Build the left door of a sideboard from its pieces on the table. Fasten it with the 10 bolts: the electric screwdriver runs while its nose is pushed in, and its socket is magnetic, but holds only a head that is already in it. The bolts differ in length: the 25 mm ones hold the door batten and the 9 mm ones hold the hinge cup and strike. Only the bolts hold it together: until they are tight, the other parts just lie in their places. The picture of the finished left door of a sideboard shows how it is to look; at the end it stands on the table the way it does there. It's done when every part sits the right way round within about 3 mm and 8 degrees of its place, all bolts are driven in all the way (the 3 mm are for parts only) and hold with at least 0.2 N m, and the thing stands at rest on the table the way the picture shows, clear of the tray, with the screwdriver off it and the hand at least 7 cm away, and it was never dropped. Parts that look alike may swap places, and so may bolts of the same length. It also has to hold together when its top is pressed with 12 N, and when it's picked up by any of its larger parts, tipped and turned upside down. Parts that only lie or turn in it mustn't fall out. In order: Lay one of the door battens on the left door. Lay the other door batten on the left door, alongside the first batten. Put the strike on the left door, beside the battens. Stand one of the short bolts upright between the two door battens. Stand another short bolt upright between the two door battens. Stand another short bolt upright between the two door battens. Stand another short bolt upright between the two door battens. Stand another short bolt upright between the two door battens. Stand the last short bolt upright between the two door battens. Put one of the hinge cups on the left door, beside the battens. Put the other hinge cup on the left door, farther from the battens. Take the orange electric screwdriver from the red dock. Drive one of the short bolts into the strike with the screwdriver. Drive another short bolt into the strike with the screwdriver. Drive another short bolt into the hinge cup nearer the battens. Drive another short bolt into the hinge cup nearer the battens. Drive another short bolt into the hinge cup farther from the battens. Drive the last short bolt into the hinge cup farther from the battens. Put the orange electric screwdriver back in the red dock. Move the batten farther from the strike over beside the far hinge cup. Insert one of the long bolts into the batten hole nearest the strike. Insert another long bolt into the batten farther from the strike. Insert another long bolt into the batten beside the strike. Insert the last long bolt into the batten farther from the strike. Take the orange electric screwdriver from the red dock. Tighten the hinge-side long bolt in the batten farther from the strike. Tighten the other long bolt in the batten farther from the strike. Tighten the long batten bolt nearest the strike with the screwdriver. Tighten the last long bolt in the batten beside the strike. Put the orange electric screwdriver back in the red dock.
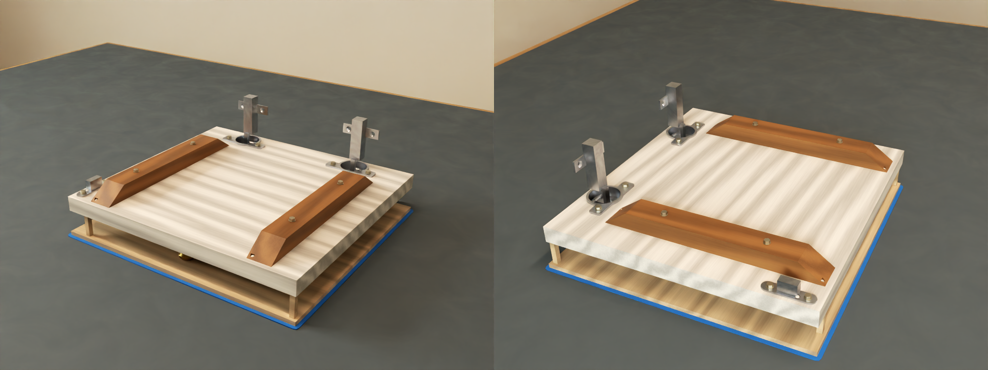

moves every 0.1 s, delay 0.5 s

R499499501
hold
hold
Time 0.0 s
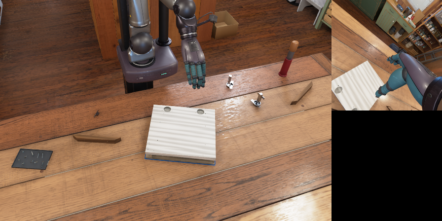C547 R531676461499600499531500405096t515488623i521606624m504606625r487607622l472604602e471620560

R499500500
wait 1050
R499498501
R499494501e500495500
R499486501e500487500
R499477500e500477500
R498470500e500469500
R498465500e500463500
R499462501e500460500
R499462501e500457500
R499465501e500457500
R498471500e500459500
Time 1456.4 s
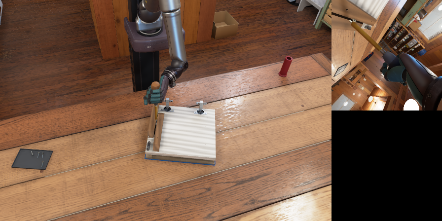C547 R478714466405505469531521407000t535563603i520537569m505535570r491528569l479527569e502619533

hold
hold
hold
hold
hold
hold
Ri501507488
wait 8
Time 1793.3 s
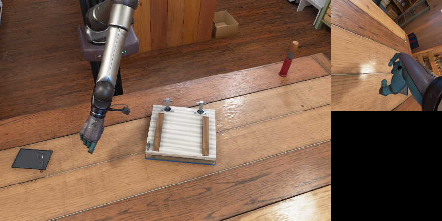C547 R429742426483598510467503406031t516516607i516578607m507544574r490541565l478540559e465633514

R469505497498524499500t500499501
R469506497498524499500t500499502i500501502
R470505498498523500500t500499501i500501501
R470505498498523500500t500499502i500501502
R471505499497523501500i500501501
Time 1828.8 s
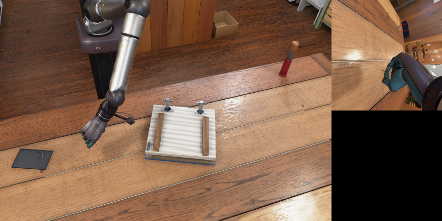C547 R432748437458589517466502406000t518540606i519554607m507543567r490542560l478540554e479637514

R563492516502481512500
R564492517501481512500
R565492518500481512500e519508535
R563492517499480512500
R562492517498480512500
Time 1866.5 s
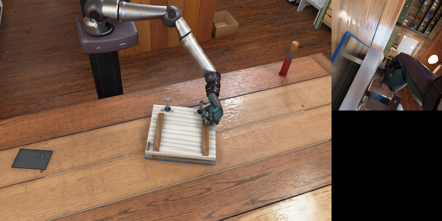C547 R549752466436531430574502433000t518538606i519555607m507543568r490542561l479540554e508677567

Rr500500502l500500502
hold
Rt500499500r500500501
R499498501
R501495503
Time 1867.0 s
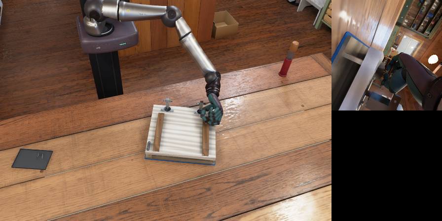C547 R549752466436531430574502433004t518533606i518561607m506543573r490540565l479539558e508677567

R503492505
R506488508
R507486509
R505489507
hold
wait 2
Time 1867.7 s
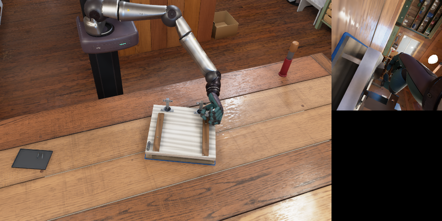C547 R550750467436531430574502433005t518532606i518561607m506543574r490540566l479539559e508676568

hold
hold
hold
hold
hold
hold
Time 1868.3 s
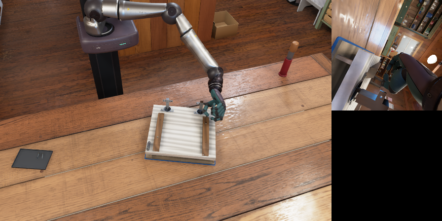C547 R552747469436531430574502433005t518532606i518561607m506543574r490540566l479539559e509674568

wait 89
R499497501
R499491501
R497483501500500501500t500499500i500501500
R487478499502503502500
R474477496505506504500t500498500i500503500
R465481493509510506500
R459487491512513508500t500497500i499503500
R456492491514514509500
R455496491516515509500t499497500i499502500
R455497491517515508500
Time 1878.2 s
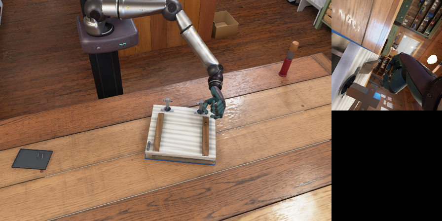C547 R547740469432531433571507430007t518531606i518563607m506543574r490540566l479539559e509667569

R455498490517514507500t500498500i500502500
R453499490518513505500
R451500490518513504500t500498500i500502500
R450500490519513503500
R449501491520513502500t499497500i499502500
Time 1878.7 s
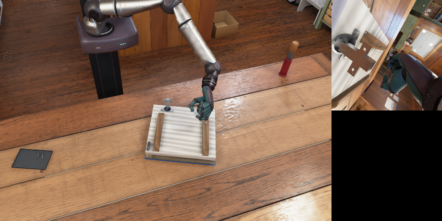C547 R528738465416533457553531421012t517527606i517566607m506543574r490540566l479539559e506655558

R448502492520512500500
R446502492520511498500t500497500i500503500
R444502491520510496500i500502500
R442502491520510495500t500498501i500503500
R440502490520510493500
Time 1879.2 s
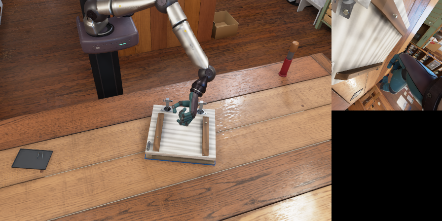C547 R506739461408536483536556425017t517525606i517569608m506543574r490540566l479539559e500646542

R438503490519509491500t500497500i500502500
R436504490518509489500
R436505491517508487500t499497500i499502500
R435504489516507485500
R433504488514507483500t499498500i499503500
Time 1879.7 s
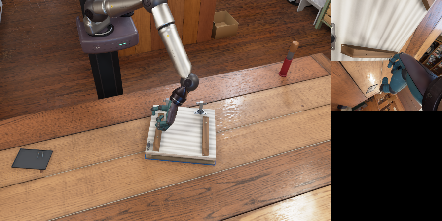C547 R484740458409542507529573439021t517522607i517572608m506543574r490540566l479539559e487637524

R431503489512506482500t500498500
R430502490510506481500t500497500i500503500
R431501491507505481500
R431501490505505480500t500498501i500502501
R431503491502505480500
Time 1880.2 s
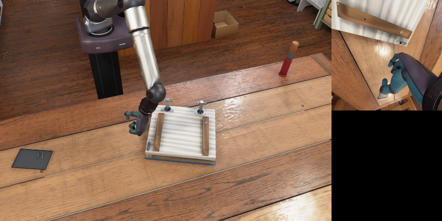C547 R454743453422555531540581456026t516518606i516576608m506543574r490540566l479539559e465629507

R431505492500505480500t499497503i499502503
R432506492497504480500i499502502
R432507492495504481500t499497503i499502503
R432507492492504482500
R431507493491504482500t500498503i500502503
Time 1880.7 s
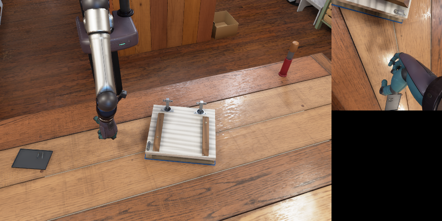C547 R426745449443571542559570460031t516515607i516579609m506543574r490540566l479539559e433625496

R431507494488505484500
R431508495486505485500t500499503i500502503
R431510495484505487500t500499502
R432512494483505489500t500498502i500501502
R435515494482505491500
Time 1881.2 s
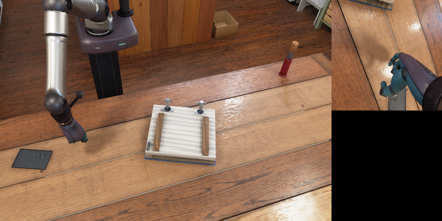C547 R400748445466586539572551453036t515512611i515582612m506543574r490540566l479539559e400628497

R442518495483505493500t500499501
R455522497487504496500
R469523498491503498500
R485522499
R494518500
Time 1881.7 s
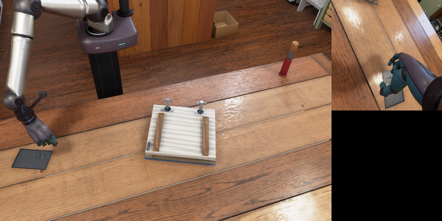C547 R371754441486597520576523439040t515509615i515584616m506543574r490540566l479539559e370637508

R500511501
R500505501
hold
hold
hold
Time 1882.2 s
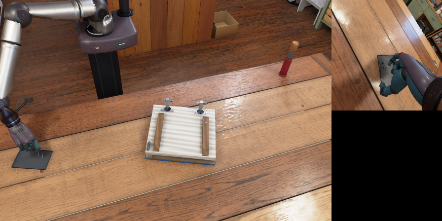C547 R358763439491599508574512434040t515509615i515584616m506543574r490540566l479539559e359649513

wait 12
R502503502
R503507502
R503509503
R502508502
R500505503
R498502504
R496500504
